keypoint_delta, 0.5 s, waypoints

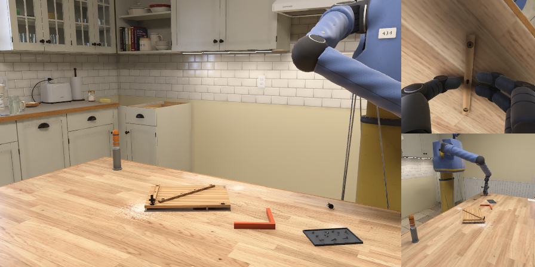R 702 514 1056, 0 100 0, 100 0 9, 28, tips 0 -26 159, 15 25 160, -15 25 160. Base. Camera 523, 0 19 98, 100 0 0

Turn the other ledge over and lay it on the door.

R499500500515500500486500498t500505500i500491500m500491500 B500500500
